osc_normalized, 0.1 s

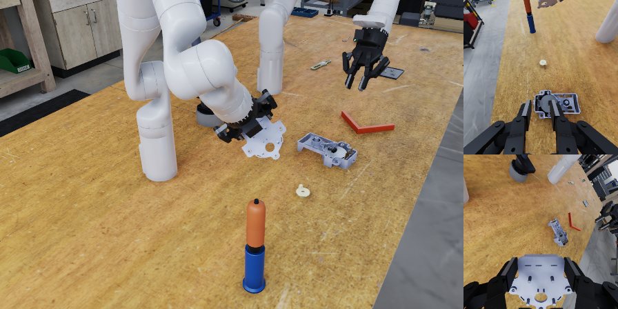R 363 -328 250, -11 72 -69, 56 61 56, 70. L 471 55 236, 0 -67 -74, -99 12 -11, 30. Camera 752 -1003 692, -46 69 -56, 84 55 -1

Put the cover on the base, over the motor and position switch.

[0.048, 0.105, 0.038, 0.060, 0.064, -0.061, -0.41, 0.005, 0.014, 0.031, -0.049, 0.073, 0.064, 0.29]
